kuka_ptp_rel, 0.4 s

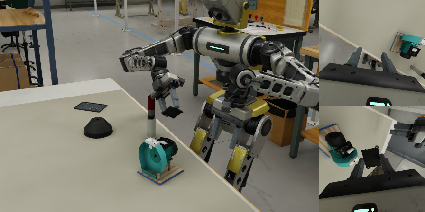R joints 70 25 -73 107 59 -48 77, 468 95 240, 37 75 -56, -24 65 72, 46. L joints 62 63 -49 101 81 -97 38, 463 326 208, 15 -11 -98, 9 -99 13, 57. Torso joints 393. Base. Camera 1278 920 724, -62 -68 -38, -74 67 1

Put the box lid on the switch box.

R: PTP_REL {A1 1.89, A2 -4.17, A3 1.41, A4 -7.92, A5 10.11, A6 -8.98, A7 15.59}
R: GRIP(40.2)
L: PTP_REL {A1 0.86, A2 3.19, A3 -4.50, A4 2.47, A5 -4.74, A6 3.59, A7 -5.21}
SET_torso({t1 -3.9})
